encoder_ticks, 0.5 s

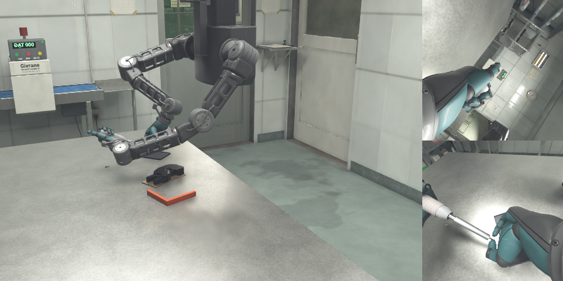R joints 76 13 -119 113 40 -92 -144, 398 -1 59, 54 40 -74, 11 -90 -41, 3, tips 18 34 106, 18 60 108, 6 43 73, -10 40 65. L joints 33 -1 -21 44 120 -78 52, 567 -59 196, -19 -62 76, -28 78 56, 0, tips 67 -94 80, 21 -34 70, 5 -30 60, -11 -29 56. Torso joints 361. Base. Camera 1125 1814 700, -48 -82 -30, -86 51 -1
2915,2192,699,3338,2504,1005,409,3,18,34,106,18,60,108,6,43,73,-10,40,65,2419,2031,1807,2554,3416,1162,2640,0,67,-94,80,21,-34,70,5,-30,60,-11,-29,56,361,0,0,2048

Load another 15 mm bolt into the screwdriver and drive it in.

2915,2192,699,3338,2504,1005,409,4,17,34,106,18,61,108,6,43,75,-10,40,66,2424,2029,1807,2550,3415,1164,2644,0,65,-95,80,21,-35,65,5,-34,57,-12,-31,53,361,0,0,2048
